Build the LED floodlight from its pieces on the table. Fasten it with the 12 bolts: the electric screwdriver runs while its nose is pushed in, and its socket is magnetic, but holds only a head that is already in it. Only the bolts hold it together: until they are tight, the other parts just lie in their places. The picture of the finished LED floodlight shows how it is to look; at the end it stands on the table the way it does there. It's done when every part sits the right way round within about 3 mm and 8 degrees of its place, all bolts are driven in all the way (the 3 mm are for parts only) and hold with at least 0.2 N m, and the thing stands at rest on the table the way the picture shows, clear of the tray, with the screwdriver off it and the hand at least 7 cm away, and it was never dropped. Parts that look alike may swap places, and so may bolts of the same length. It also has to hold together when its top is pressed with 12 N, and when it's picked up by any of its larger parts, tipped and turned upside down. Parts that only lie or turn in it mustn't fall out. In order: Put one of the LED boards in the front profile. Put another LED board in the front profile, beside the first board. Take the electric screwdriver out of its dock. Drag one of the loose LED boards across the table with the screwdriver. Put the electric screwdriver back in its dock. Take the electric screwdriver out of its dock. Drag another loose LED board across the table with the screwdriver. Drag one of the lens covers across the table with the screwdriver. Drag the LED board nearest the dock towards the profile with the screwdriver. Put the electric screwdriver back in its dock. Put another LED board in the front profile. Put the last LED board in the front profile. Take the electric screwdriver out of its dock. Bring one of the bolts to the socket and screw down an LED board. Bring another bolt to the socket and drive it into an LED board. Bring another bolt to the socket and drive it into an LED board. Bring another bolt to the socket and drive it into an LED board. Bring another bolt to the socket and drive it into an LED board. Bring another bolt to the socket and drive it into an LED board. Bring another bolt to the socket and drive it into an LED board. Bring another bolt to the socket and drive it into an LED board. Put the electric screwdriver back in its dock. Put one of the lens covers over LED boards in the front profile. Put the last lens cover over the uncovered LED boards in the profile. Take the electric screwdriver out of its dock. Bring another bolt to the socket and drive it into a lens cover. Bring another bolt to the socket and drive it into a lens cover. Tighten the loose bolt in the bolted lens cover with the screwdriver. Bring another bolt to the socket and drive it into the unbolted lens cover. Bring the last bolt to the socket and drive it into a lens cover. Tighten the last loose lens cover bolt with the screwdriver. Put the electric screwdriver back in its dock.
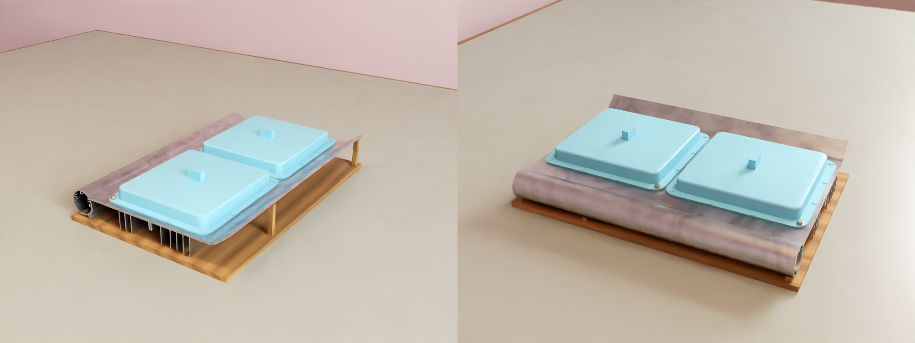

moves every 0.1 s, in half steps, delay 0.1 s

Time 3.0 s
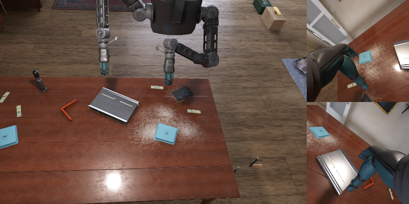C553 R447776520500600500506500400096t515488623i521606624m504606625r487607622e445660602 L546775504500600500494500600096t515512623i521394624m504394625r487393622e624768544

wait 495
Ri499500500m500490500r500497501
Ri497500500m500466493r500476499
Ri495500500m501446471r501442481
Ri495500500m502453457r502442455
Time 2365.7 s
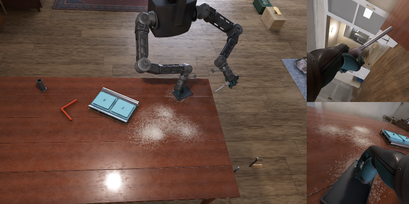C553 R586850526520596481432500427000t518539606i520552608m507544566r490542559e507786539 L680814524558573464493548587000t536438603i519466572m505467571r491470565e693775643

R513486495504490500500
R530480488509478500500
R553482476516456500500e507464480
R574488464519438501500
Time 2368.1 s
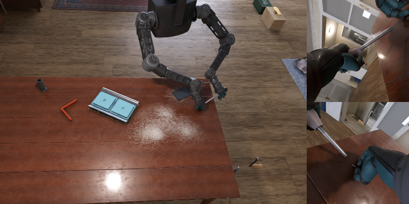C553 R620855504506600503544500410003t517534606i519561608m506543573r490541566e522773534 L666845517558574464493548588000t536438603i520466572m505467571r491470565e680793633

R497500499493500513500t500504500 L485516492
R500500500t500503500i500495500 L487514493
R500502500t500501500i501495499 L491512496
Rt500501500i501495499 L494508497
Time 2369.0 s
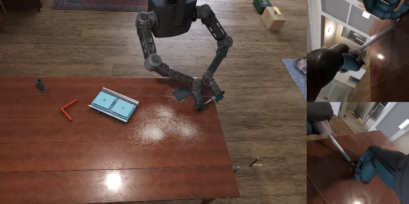C553 R620856504500600500544499410000t518538606i519551607m506543572r490541565e524773534 L663849515557574464493548587000t536438603i520466572m505467571r491470565e677795631

R498502501t500503499m500500497r500500497
Rm500500497
Rm500500497r500501498
Ri500498499m500501498r500501498
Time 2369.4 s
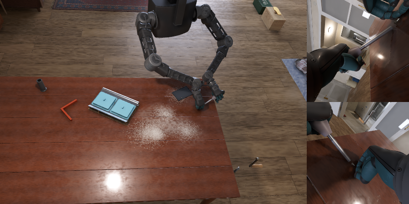C553 R620856504501600500544499410000t517539606i519550607m506543568r490541561e524773534 L663849515557574464493548587000t536438603i520466572m505467571r491470565e677795631

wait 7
Li501490485
hold
hold
hold
hold
Lr498490486
hold
Lr499490486
hold
hold
hold
hold
Li502490486
hold
hold
hold
hold
R501500502t501508496i501494497 L497498506500496500500
R504500500t503515491i503487492 L489496517500488500500
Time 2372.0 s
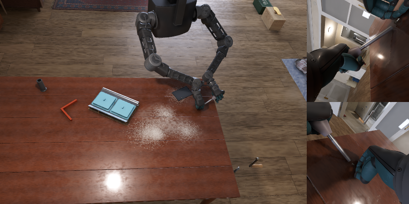C553 R619856504500600500544499410000t517539606i519550607m506544566r490542559e524773534 L663849516557574464492548587000t536438603i520466572m505467571r491470565e677795631

R507498501t503520486i504482486m500500499r500501499 L484498518500488500500
R505498502t503521486m500500498r500501498 L489498506
R505498502m500500497 L496500497
R507500501t504521485m500501498r500501498 L495500496500498500500m501488490
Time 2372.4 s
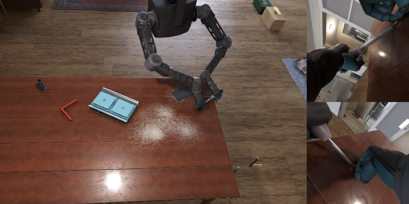C553 R620856504500600500544500410000t517541606i520550607m506544565r490542557e525773535 L661849518559574468487548587000t536438603i520466572m505467571r491470565e675797631

R505502502 L495502498
R503504501i504482485m500500499 L496502500
R500504500m500500499
L499502498m500489490
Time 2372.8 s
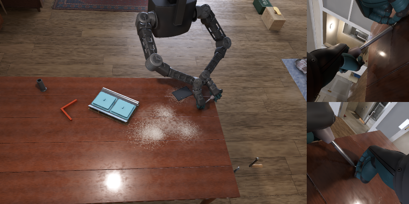C553 R621856504500600500544499410000t517541606i520550607m506545563r490543556e526773535 L660849518559574468486548586000t536438603i520465572m506467571r491470565e674797630

Le502494495
Lr500490486
Lm499489490
hold
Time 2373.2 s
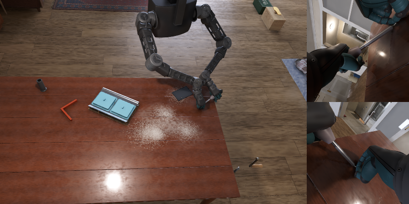C553 R621856504501600500544499410000t517541606i520550607m506545563r490543556e526773535 L660849518559574468486548586000t536438603i520465572m506467571r491470565e675797630

Lr499490486
hold
hold
Li501490486
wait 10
Lm500489490
hold
hold
hold
hold
hold
hold
Lr499490486
hold
hold
hold
L498500501
L496502502i502491485
hold
L496502500
L495502498
L495502498
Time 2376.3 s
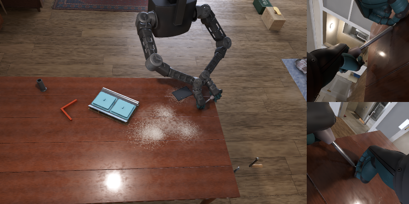C553 R621856504501600500544499410000t517541606i520550607m506545563r490543556e525773535 L660849518558575468486549586000t536438603i520466572m505467571r491470565e674797629

L496500497
L494500497
L494498497
L494496497
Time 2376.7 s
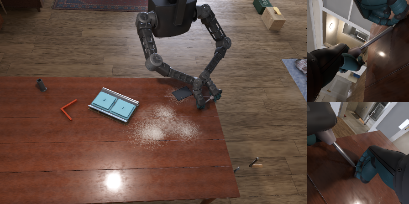C553 R621856504501600499544499410000t517541606i520550607m506545563r490543556e525773535 L659849517558575468486548586000t536438603i520466572m505467571r491470565e674797629

L494494497
hold
hold
hold
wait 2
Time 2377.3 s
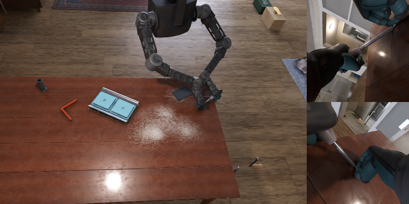C553 R621856504501600499544499410000t517541606i520550607m506545563r490543556e525773535 L659849517559574468486548587000t536438603i520466572m505467571r491470566e674797629

Li501490486
hold
hold
hold
hold
hold
Lr499490487
hold
hold
hold
hold
hold
hold
hold
Li502490486
hold
hold
hold
hold
hold
Lr500490486
hold
hold
hold
hold
hold
hold
Lr499490486
Lm501489490
hold
hold
Lm500489490
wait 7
Lm499489490
hold
hold
hold
hold
Lm500489490
hold
hold
hold
L497498499
hold
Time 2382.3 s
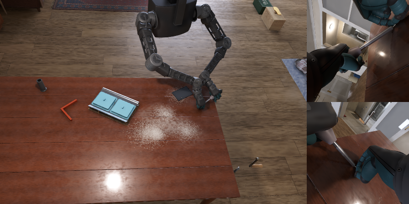C553 R621856504501600499544499410000t517541606i520550607m506545563r490543556e525773535 L659849517559574468486548587000t536438603i520466572m505467571r491470565e674797629

hold
L498498496
hold
L498498496
